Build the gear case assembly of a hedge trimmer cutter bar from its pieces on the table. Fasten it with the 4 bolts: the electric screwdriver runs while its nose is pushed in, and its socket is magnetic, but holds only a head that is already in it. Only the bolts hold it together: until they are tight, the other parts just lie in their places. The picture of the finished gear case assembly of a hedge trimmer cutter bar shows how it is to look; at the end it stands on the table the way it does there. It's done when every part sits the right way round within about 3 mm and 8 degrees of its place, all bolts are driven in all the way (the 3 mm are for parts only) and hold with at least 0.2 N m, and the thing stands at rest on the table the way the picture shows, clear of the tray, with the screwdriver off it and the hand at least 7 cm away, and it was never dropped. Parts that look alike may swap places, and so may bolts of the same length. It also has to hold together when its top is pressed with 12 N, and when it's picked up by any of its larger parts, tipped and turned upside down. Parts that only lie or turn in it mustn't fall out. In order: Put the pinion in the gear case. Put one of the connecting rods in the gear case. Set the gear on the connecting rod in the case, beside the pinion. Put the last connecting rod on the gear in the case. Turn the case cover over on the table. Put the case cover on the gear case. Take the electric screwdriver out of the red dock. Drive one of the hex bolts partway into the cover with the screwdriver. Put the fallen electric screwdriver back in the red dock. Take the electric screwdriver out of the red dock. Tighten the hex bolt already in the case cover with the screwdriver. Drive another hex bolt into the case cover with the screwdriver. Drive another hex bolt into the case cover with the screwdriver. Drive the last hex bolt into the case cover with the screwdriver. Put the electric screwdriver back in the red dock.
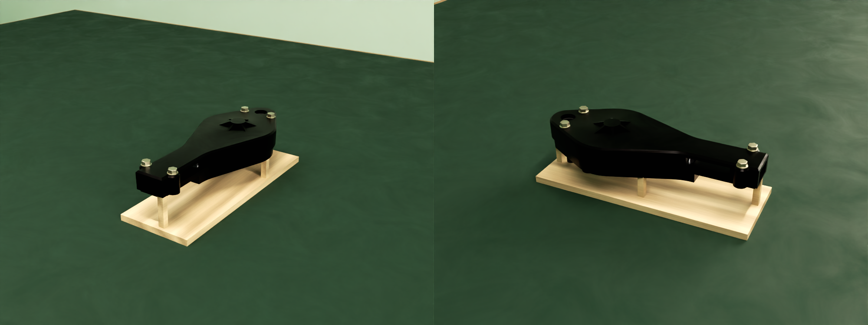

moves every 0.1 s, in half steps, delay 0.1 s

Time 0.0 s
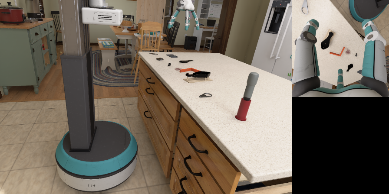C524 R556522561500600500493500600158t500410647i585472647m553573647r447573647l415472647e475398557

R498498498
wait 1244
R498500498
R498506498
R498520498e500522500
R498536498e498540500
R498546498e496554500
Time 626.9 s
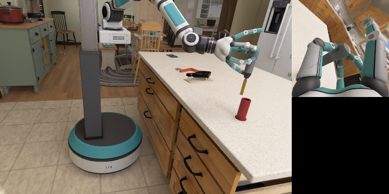C524 R611535443596507472472500404035t500474643i589471645m516520644r485520644l411471645e498476527

B500486500
hold
R496494506
hold
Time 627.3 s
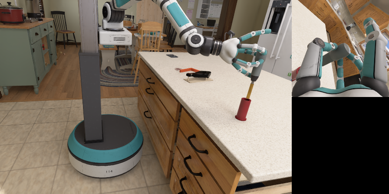C524 R612534439596507472471500404036t500474643i589471645m516520644r485520644l411471645e499475524

hold
hold
hold
hold
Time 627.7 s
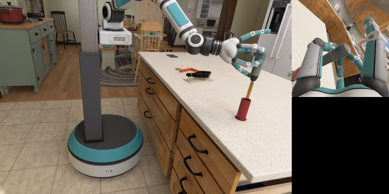C524 R612535438596507471471500404036t500474643i589471645m516520644r485520644l411471645e499475524

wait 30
Rm499479490
hold
hold
hold
hold
hold
hold
hold
hold
hold
hold
hold
hold
hold
hold
Rt500527482
hold
hold
hold
hold
hold
hold
hold
R498500502
R500510504
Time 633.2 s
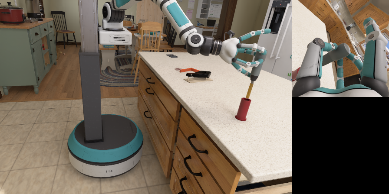C524 R612535438596507471471500404036t500474643i589471645m516520644r485520644l411471645e499476524

R502516504
R500514502
R498510502
R498506502
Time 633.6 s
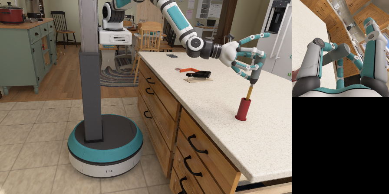C524 R613539439596507471471500404036t500474643i589471645m516520644r485520644l411471645e500478523

R498504502
R496504502
R494504502
R496502500
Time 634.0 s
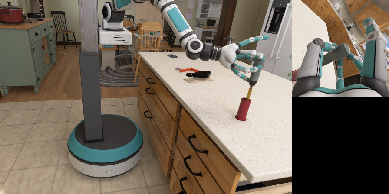C524 R613541439596507471471500404036t500474643i589471645m516520644r485520644l411471645e500479523

R498502500
R500502502
R498504504
R496502502
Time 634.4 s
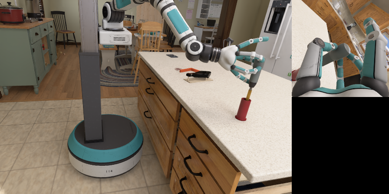C524 R613542439596507471471500404036t500474643i589471645m516520644r485520644l411471645e500480523

R494502500
R496502500
R500504500
R500504502
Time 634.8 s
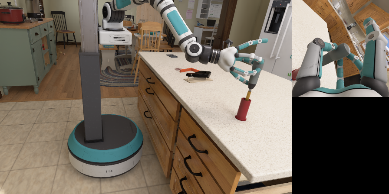C524 R613544438596507471471500404036t500474643i589471645m516520644r485520644l411471645e501482522

R498502504
hold
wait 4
R496498502
R498500502
